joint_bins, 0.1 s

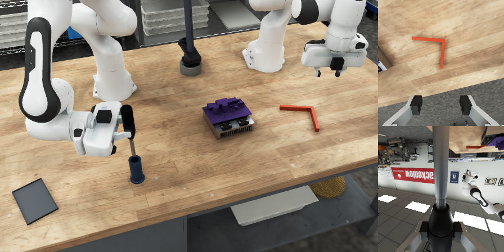R joints -29 18 2 135 84 93 -153, 549 -368 229, 34 94 0, -94 34 0, 33. L joints 0 -12 3 149 1 43 -16, 485 342 229, 1 0 -100, 31 95 0, 56. Camera 1307 -427 917, -70 22 -68, 30 95 0

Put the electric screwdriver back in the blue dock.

128 128 128 128 128 128 128 1 126 131 125 130 127 123 124 180
